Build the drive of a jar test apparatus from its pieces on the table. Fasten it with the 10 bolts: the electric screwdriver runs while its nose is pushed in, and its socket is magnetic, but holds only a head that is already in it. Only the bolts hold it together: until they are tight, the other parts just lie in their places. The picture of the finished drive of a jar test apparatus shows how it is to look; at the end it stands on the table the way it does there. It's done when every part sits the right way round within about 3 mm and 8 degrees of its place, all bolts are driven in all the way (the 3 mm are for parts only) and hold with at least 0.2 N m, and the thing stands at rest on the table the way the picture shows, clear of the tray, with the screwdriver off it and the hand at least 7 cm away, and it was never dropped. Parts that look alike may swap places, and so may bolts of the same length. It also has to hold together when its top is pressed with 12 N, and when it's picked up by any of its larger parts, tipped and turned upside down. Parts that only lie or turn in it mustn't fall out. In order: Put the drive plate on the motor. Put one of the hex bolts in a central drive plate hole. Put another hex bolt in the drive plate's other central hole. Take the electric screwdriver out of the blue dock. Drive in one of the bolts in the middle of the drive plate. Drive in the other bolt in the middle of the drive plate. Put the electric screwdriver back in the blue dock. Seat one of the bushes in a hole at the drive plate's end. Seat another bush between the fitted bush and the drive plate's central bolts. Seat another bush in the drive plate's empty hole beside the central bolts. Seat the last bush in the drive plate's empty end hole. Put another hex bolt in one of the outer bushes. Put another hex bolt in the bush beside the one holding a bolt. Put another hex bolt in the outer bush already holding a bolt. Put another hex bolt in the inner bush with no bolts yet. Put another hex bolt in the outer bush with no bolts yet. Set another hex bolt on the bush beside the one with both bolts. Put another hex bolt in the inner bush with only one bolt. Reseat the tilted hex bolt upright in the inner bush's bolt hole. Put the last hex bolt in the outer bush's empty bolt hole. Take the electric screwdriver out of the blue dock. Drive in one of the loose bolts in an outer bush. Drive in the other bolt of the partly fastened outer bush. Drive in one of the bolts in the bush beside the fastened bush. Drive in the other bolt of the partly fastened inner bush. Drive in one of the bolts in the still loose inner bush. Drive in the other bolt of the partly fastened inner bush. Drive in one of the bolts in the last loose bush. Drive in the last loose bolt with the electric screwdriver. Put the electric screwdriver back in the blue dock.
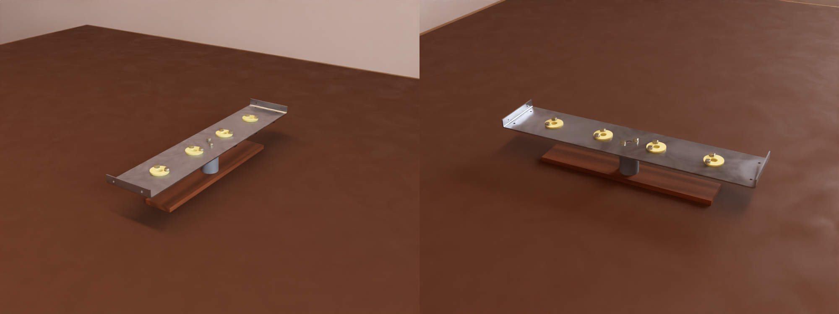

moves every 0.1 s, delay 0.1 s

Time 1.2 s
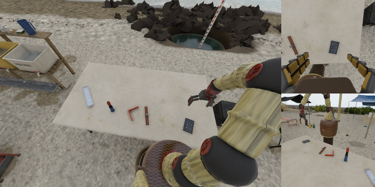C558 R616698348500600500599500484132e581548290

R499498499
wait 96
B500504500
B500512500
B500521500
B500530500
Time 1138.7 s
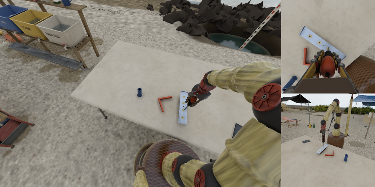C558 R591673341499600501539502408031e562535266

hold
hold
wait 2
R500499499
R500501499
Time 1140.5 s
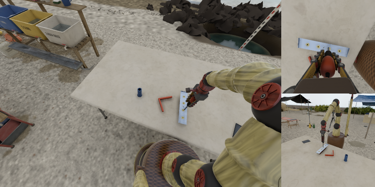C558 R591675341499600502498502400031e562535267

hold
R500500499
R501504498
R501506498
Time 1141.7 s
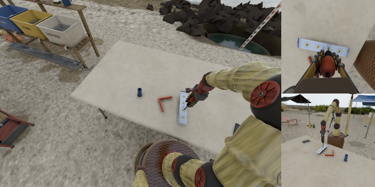C558 R591676342499600502498502400031e562536269

hold
hold
R500504498
hold
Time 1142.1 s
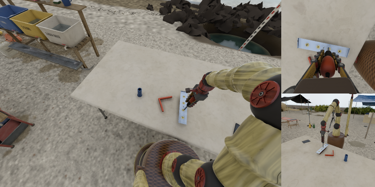C558 R591676342499600502498502400031e563536269

hold
R500504498
R500505498
hold
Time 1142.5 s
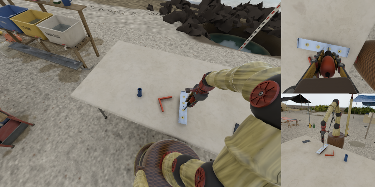C558 R591676342499600502498501400031e563536269

hold
R500505498
hold
hold
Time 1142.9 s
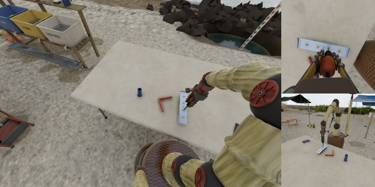C558 R591676342499600502498502400031e563536269

R500505498
hold
hold
R500505498
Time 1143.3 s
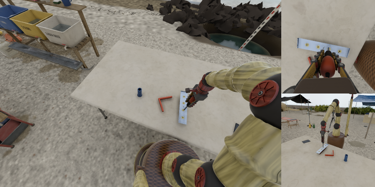C558 R591676342499600501498501400031e563536269

R500506497
hold
hold
hold
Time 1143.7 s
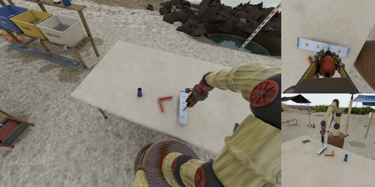C558 R591676342499600502498502400031e563536269

hold
hold
hold
hold
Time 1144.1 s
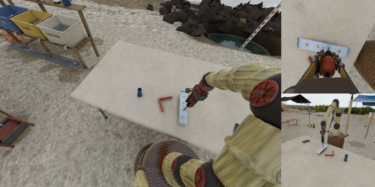C558 R591676342499600502498502400031e563536269

hold
hold
hold
hold
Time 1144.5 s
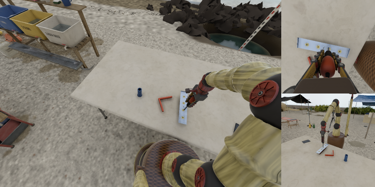C558 R591676342499600502499502400031e563536269

hold
hold
hold
hold
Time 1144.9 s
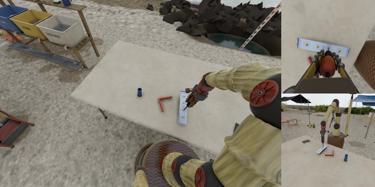C558 R591676342499600502499502400031e563536269

hold
hold
hold
hold
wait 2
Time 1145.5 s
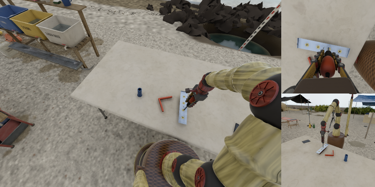C558 R591676342499600502498502400031e563536269

hold
hold
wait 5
R500502498
R500497499499500500500
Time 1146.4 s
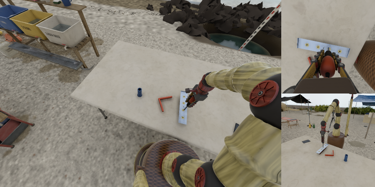C558 R591676342499600502498502400031e563536269

R501495502496500501500
R502498508492500502500
R504499515488500503500
R505500519486500503500
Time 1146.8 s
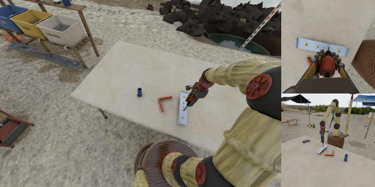C558 R591676344497600492499492400031e564537274

R505501518487500504500
R504502517487500504500
R504502514487500503500
R504502513488500503500
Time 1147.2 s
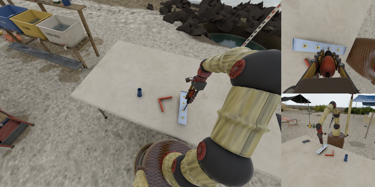C558 R593677351491594468500468405031e570545292

R504500511490500503500
R503496508493500502500
R502495504496500501500
R500496500498500500500
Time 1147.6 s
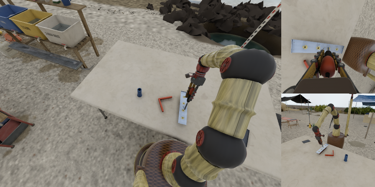C558 R594677355488589455501455411031e574553304

hold
hold
hold
hold
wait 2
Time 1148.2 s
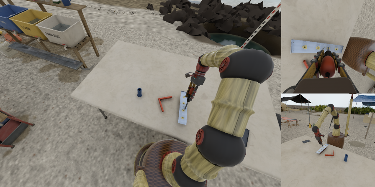C558 R594677355488588454501454411031e574554305

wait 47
R500496498501500500500
R498491492504498501500
R497487485507495501500
R495487475511492500500
R494489470514490500500
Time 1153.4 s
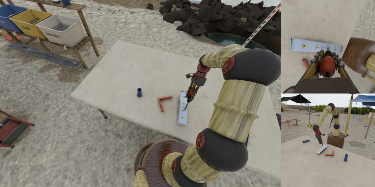C558 R594675352489590459505459409031e572550299

R494490468515489500500
R495491469515489500500
R495494469514489500500
R495495469514489499500
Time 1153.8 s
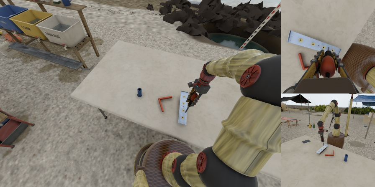C558 R592672340494597478519480404031e566538278

R494495470513489498500
R494496473511490497500
R496501481507494498500
R498504491504497499500
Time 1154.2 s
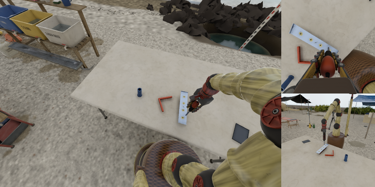C558 R590671328498600498534498406031e558532257

R500503497
hold
hold
hold
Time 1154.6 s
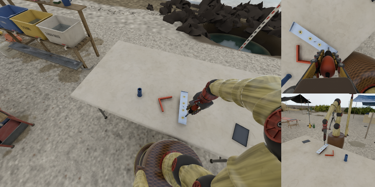C558 R589673326499600501537501407031e557532254

hold
hold
hold
hold
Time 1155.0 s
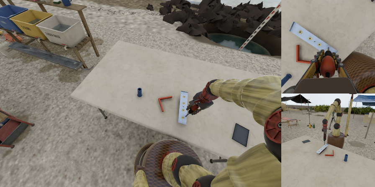C558 R589673326499600501537501407031e557532254

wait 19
R499498499
R496498498
R493498496
R492499496501500501500
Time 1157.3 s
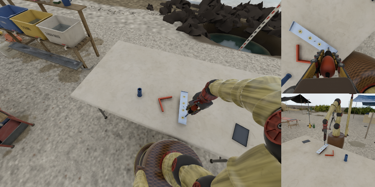C558 R588673325499600501537501407031e557532254

R493500496
hold
hold
hold
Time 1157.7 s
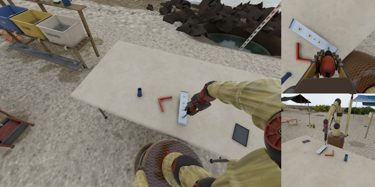C558 R586673325498600502537502407031e556532253

hold
R500498499
hold
R500499499
R501501500
R502502501499503499500
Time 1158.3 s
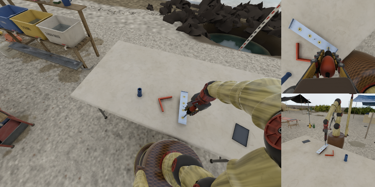C558 R586674325498600502537502407031e556532253

R502501501499510499500
R500501500500516500500
R500499498501518500500
R500498498501518500500
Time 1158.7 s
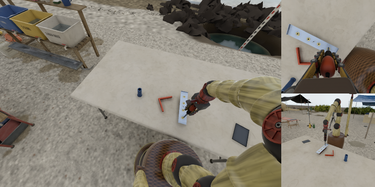C558 R586675325499600501521501402031e557533255

R500498499500519500500
R500498499500516500500
R500498499500509500500
hold
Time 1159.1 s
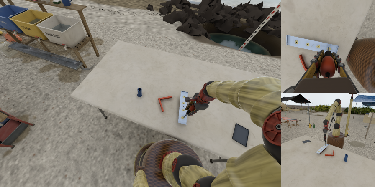C558 R586675325500600502497502400031e557532254

hold
hold
hold
hold
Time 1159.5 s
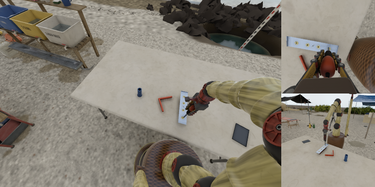C558 R586675325500600502496502400031e557532254

R500500499
R500504499
R500507499
R500506499
R500504499
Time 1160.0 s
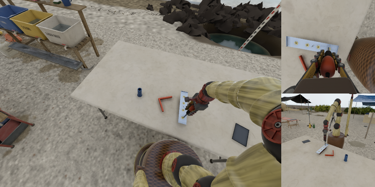C558 R587676326500600502496502400031e557533255

R500505499
hold
R500505498
R500506498
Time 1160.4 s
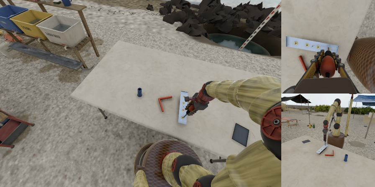C558 R587676326500600501496501400031e558533257

hold
R499507499
hold
R500508499
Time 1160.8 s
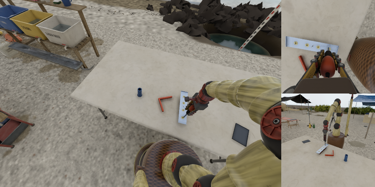C557 R587676326500600501496501400031e558533257

R500509498
hold
R500510498
hold
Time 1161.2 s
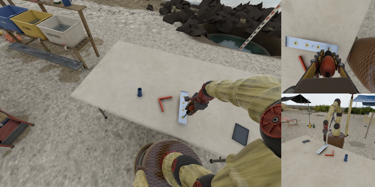C557 R587676327500600501496501400031e558533258

R500511499
hold
R500511498
R500512498
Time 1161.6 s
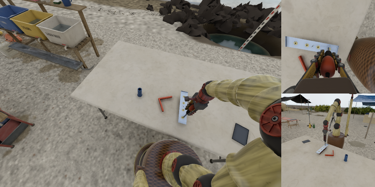C557 R587676327499600500496500400031e558533258

hold
R500513498
hold
R500514499
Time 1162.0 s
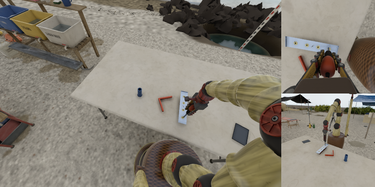C557 R587676327499600501496501400031e558533258

hold
R500515498
hold
R500516498
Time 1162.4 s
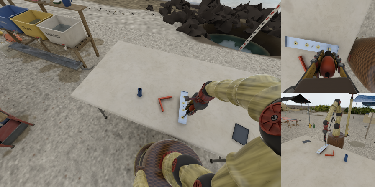C557 R587676327499600501496501400031e559533259

hold
hold
hold
hold
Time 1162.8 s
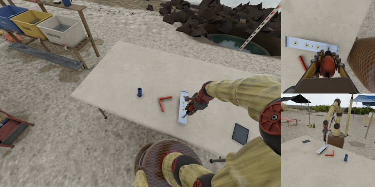C557 R587677327499600501496501400031e559533259

hold
hold
hold
hold
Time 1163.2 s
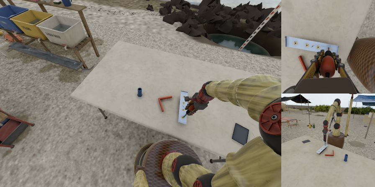C557 R587677327499600501496501400031e559533259

hold
hold
hold
hold
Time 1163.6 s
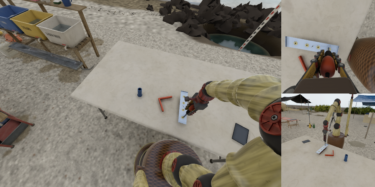C557 R587677327499600501496501400031e559533259

hold
hold
hold
hold
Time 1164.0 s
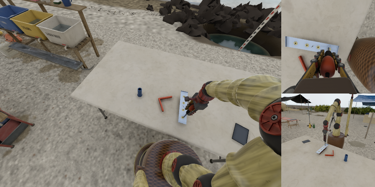C557 R587677327499600501496501400031e559533259

hold
hold
hold
hold
hold
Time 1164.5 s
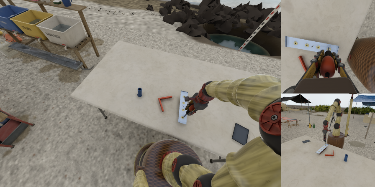C557 R587677327499600501496501400031e559533259

hold
hold
hold
hold
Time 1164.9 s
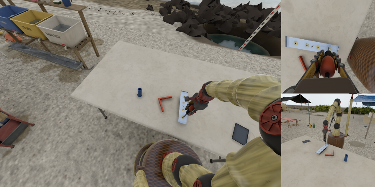C557 R587677327499600501496501400031e559533259

hold
hold
hold
R500511497
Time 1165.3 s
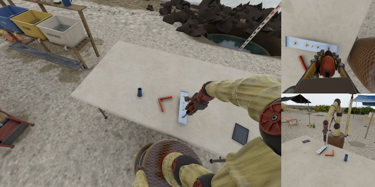C557 R587677327499600501496501400031e559533259

R500505497
R500501499499500500500
R501497503496500501500
R503497508492500502500
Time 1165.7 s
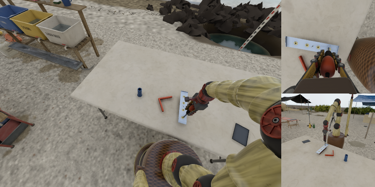C558 R587676326499600501496501400031e558533257

R505500513488500503500
R506502517485500504500
R506503519484500505500
R506503518485500504500
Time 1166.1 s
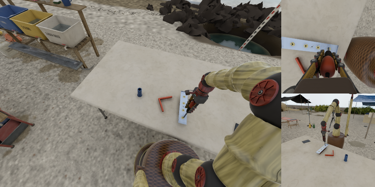C558 R588676331494598482496481402031e564536272

R505504516486500504500
R504502513488500503500
R503498509491500503500
R502495505494500502500
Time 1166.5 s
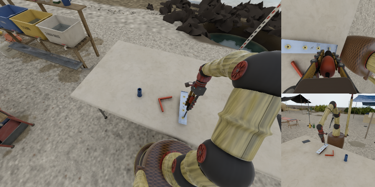C558 R590678338488591459498459409031e570545291

hold
R499498499
hold
hold
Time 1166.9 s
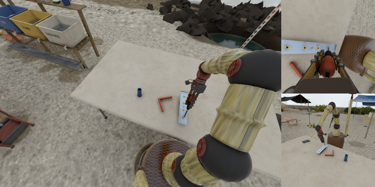C558 R590677339487588455499454411031e571548295

hold
hold
hold
hold
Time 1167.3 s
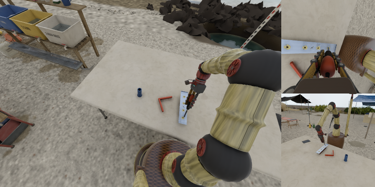C558 R590678339487588455499454411031e571548295

hold
hold
hold
hold
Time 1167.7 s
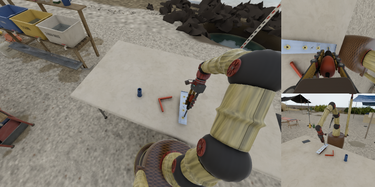C558 R590678339487588455499454411031e571548295

hold
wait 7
R500497499
R499494497503498500500
R498491495506496500500
